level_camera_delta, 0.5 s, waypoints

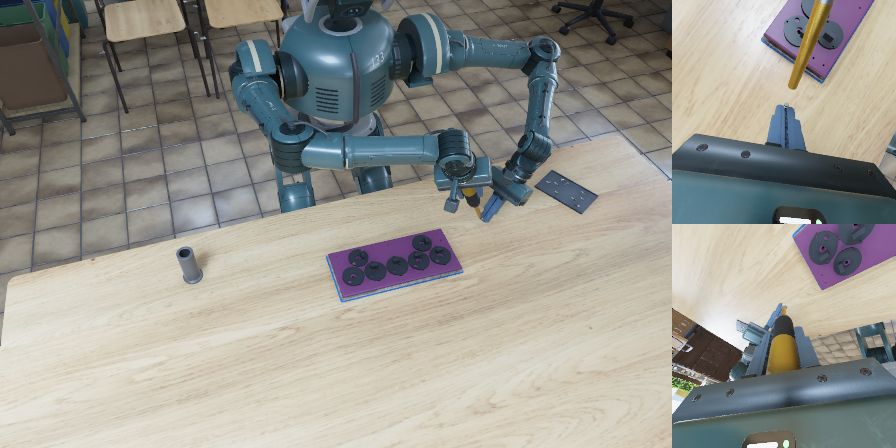R 306 806 768, 39 87 30, -92 35 18, 30. L 392 967 834, -42 85 -32, -61 0 79, 2. Base. Camera 1031, 1 77 64, 100 -1 0

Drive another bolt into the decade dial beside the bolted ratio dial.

R500499500500500500470 L489478490500500500498 B500500500
